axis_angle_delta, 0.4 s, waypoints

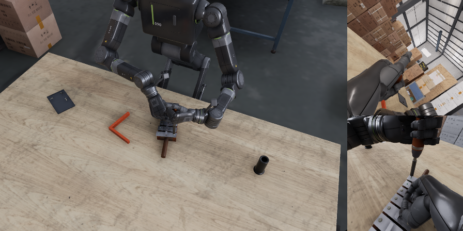R 400 171 55, -26 43 -86, 85 52 0, 0, tips 18 39 106, 19 50 107, 6 45 65, -10 42 57, -22 41 52. L 468 174 228, -25 -95 19, -97 23 -11, 0, tips 69 -94 79, 22 -33 70, 5 -29 61, -12 -28 58, -29 -50 72. Base. Camera 1167 517 1083, -58 -25 -77, -40 91 1

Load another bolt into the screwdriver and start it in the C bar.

right position: 0.0 0.0 0.1; thumb: 0.1 0.2 -0.1; index: 0.0 -0.3 -0.2; middle: 0.0 0.0 0.0; ring: -0.1 0.0 0.0; little: 0.0 0.0 0.0
left position: -0.1 -0.2 -0.2; rotation: 0.93 -0.36 0.00 0.3; thumb: -0.4 -0.2 0.1; index: 0.1 -0.2 -0.6; middle: 0.0 -0.4 -0.2; ring: 0.0 -0.3 -0.4; little: 0.0 0.0 -0.1
base: 0.0 0.0 0.0
